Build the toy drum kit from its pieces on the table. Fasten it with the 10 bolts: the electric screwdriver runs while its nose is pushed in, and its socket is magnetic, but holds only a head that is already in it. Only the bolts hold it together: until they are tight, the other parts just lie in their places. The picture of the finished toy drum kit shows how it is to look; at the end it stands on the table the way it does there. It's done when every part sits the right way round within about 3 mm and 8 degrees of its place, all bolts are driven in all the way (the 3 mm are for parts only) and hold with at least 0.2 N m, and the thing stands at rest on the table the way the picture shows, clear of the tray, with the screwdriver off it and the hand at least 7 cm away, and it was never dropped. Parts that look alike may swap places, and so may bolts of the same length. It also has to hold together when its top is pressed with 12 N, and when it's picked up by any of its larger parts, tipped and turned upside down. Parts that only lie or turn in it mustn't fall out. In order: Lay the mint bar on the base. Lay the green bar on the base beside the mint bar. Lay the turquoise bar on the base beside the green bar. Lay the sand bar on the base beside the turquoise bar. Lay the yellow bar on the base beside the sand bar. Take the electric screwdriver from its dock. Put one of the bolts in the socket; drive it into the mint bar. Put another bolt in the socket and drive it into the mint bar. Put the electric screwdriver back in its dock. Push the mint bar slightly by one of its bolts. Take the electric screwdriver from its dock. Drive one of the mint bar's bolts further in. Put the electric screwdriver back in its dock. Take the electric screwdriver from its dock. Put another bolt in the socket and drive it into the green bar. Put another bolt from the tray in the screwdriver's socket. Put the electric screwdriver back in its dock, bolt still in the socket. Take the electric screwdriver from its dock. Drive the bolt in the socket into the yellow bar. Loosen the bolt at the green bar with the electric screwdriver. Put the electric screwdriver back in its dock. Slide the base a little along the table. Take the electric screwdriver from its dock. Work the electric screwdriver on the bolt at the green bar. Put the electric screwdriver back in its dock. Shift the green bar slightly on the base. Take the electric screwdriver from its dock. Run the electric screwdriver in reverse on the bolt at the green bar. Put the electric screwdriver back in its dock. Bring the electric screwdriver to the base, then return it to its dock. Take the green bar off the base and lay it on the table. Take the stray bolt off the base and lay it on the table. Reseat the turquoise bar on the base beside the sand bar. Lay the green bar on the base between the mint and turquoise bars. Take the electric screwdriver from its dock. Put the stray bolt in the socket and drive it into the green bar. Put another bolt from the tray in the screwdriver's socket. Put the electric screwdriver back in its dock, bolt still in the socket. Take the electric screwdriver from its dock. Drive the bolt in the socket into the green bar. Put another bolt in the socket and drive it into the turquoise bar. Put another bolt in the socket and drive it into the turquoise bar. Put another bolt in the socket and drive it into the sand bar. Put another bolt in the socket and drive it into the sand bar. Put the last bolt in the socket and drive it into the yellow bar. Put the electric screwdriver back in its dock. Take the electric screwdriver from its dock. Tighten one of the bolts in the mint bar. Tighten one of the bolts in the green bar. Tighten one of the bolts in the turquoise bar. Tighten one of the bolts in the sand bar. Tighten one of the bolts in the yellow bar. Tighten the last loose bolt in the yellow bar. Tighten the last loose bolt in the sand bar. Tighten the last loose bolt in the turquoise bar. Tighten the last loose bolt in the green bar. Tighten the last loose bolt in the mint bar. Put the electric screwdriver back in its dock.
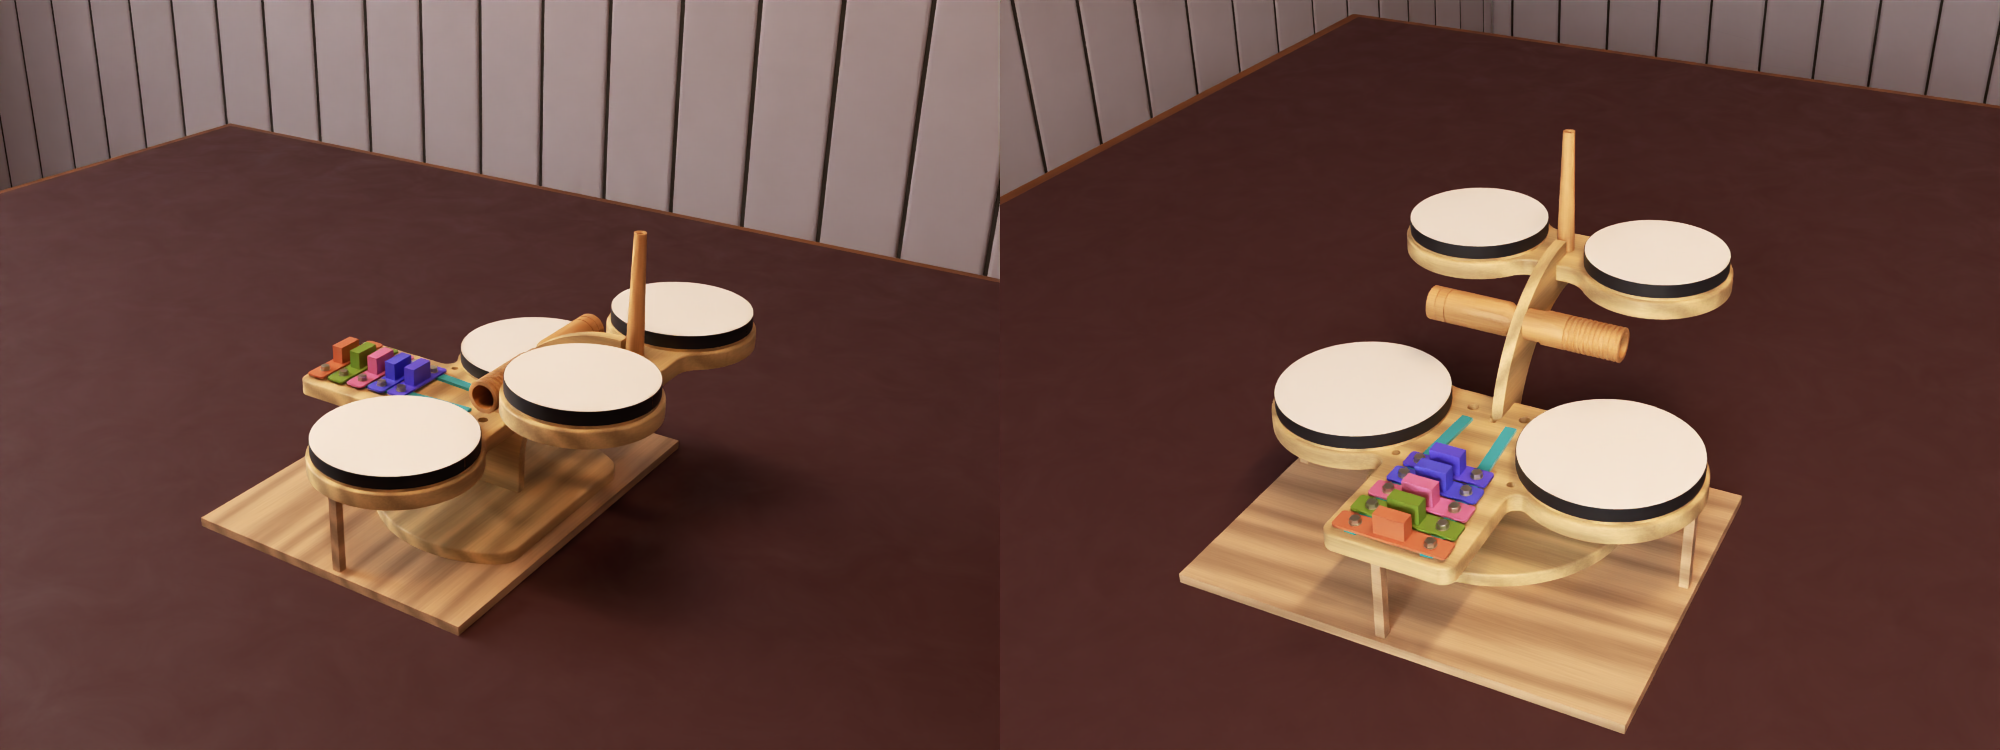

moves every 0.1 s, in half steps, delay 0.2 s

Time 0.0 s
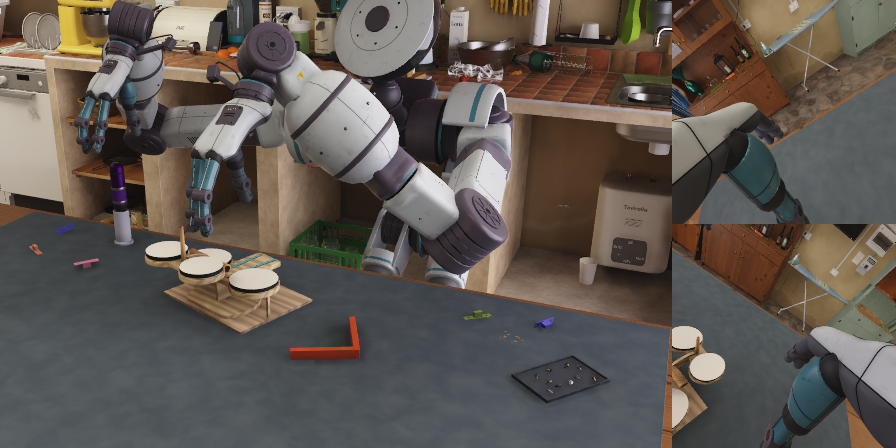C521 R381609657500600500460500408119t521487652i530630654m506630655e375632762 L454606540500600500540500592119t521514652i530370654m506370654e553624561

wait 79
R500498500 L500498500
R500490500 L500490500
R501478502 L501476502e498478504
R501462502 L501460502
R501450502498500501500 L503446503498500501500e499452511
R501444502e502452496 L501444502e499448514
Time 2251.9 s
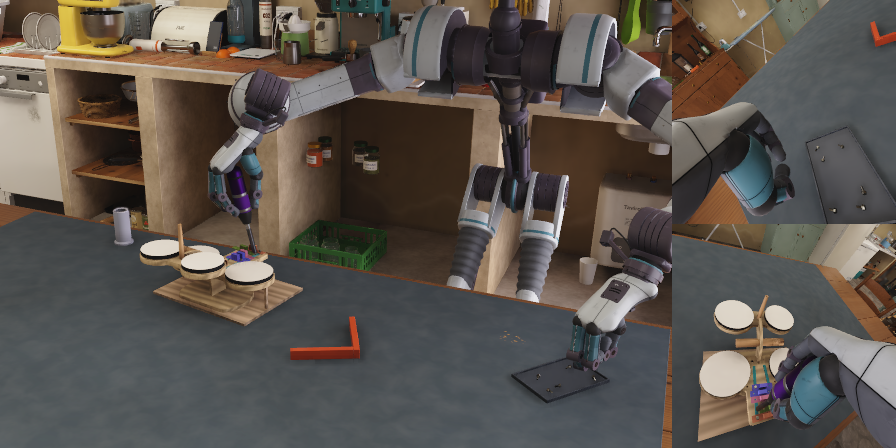C521 R447648658520598502407519468025t523535653i534580654m509580653e447625775 L609678541500600500578500562000t524456634i527428636m509446593e719626626

R501500502493470500500
R501500502493470500500
R501500502493468500500
R501500502493468500500
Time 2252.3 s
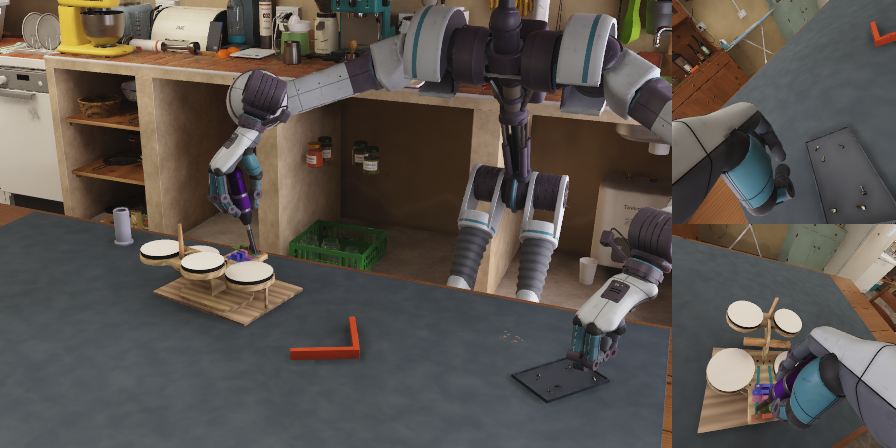C521 R447648658520598502414518452025t523535653i534580654m509580653e447621782 L609678541500600500578500562000t524456634i527428636m509446593e719626626

R499500503493470500500
R499500503492470498500
R499500503492468498500
R498500501492468498500
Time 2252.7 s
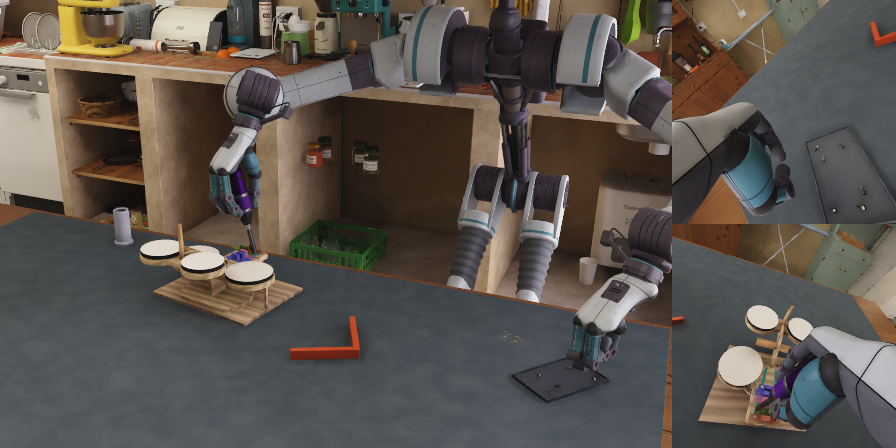C521 R447648658519598502427515433025t523535653i534580654m509580653e447617789 L609678541500600500578500562000t524456634i527428636m509446593e719626626

R500500500493470500500
R502500499493470500500
R500500500493470500500
R501502502492468498500
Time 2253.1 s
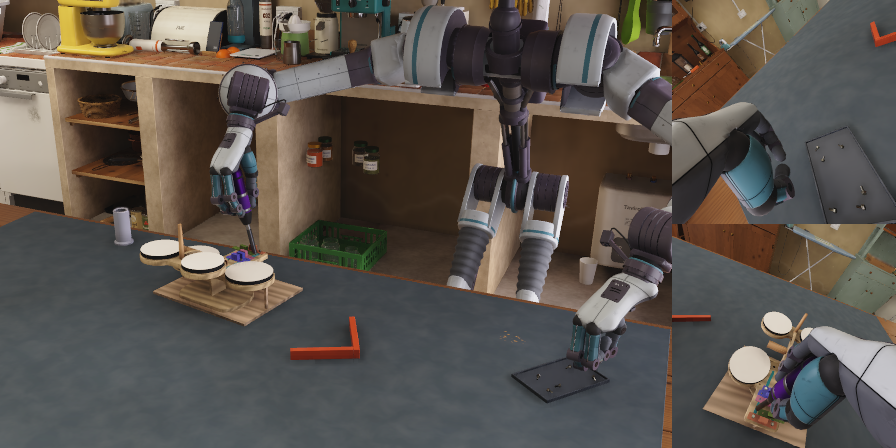C521 R447648658519598501444511418025t523535653i534580654m509580653e447613794 L609678541500600500578500562000t524456634i527428636m509446593e719626626

R501500502492468498500
R499500503493470500500
R499500503493470500500t501526492
R499500503494470499500
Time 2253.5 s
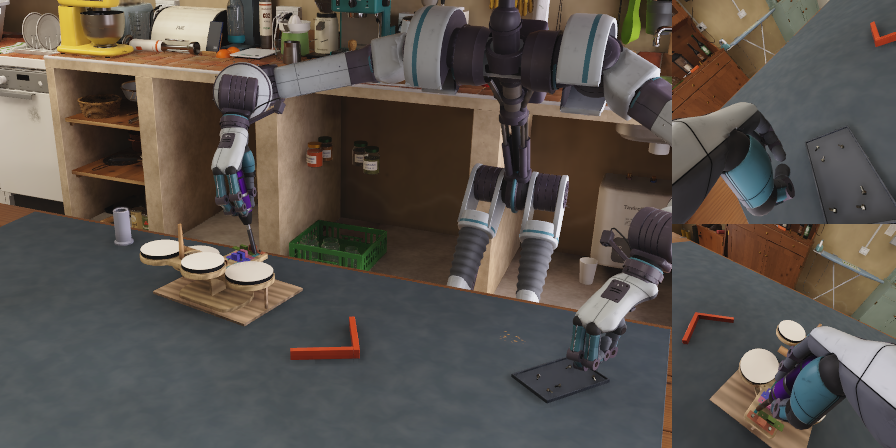C521 R448648659519598500465507407025t523535653i534580654m509580653e447610797 L609678541500600500578500562000t524456634i527428636m509446593e719626626

R498500501494470499500
R497500499493470500500
R500500500493470500500t501525492
R500500500494470499500
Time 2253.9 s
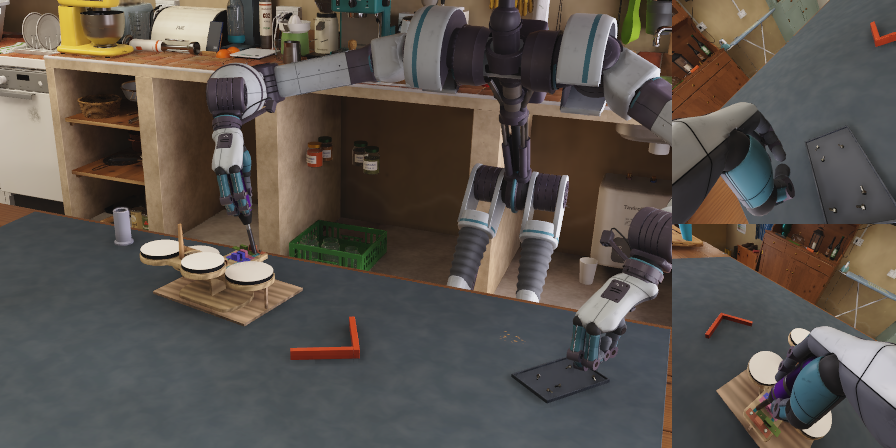C521 R447648659519598500486502401025t523535653i534580654m509580653e447611797 L609678541500600500578500563000t524456634i527428636m509446593e719626626

R500500500494468499500
R500500500493468500500
R498500501493470500500
R500500500494470499500
